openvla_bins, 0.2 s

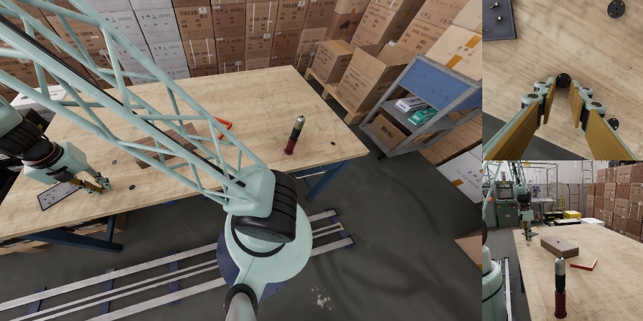R -607 118 700, -2 54 84, 82 -47 32, 25. Base. Camera 668, 0 -57 -82

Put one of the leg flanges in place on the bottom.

128 128 128 128 128 128 21 128 128 128
